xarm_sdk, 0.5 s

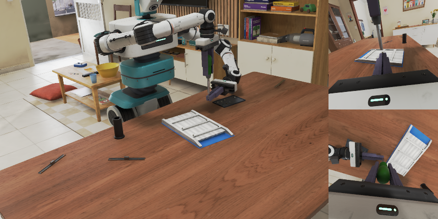R 422 70 220, 0 0 -100, 21 -98 0, 35. L 418 79 87, 21 -97 -10, -98 -21 0, 2. Base. Camera 1553 -1097 722, -73 57 -39, 64 77 -7
right.set_servo_cartesian([421.8, 70.5, 220.0, 179.9, 0.0, 12.2])
right.set_gripper_position(230)
left.set_servo_cartesian([417.8, 79.4, 86.9, 178.4, -84.0, -76.2])
left.set_gripper_position(11)
base.move(0.0, 0.0, 0.0)

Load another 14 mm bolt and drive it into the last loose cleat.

right.set_servo_cartesian([419.9, 69.0, 211.2, 179.9, -0.1, 12.2])
right.set_gripper_position(0)
left.set_servo_cartesian([417.6, 79.3, 87.1, 178.6, -84.0, -76.4])
left.set_gripper_position(0)
base.move(-0.1, 0.0, 0.0)
